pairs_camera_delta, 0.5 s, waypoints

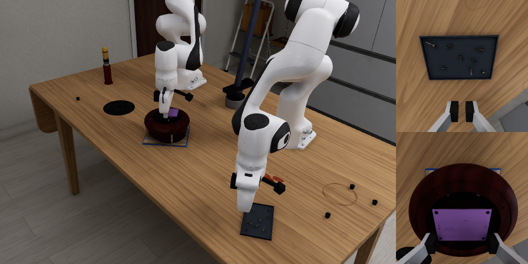R -130 -92 1536, -3 85 53, -7 52 -85, 67. L 150 209 1133, -3 85 53, -24 51 -83, 10. Camera 859, 3 -85 -53

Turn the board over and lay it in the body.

R: position x=-2 y=+25 z=+17 rotation rx=-0.1 ry=+0.0 rz=+0.0 grip=-10 | L: grip=+1
